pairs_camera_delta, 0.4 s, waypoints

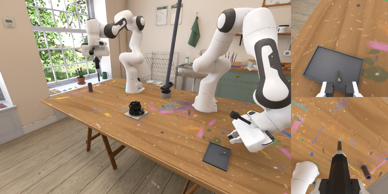R -375 -280 1076, 0 93 37, -100 1 -2, 30. L 382 183 618, -72 55 42, 28 -32 90, 16. Camera 1252, 0 -93 -37

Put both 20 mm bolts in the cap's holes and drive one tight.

R: position x=+0 y=-1 z=+0 grip=-30 | L: position x=+11 y=+37 z=+10 rotation rx=+1.6 ry=-5.1 rz=-5.5
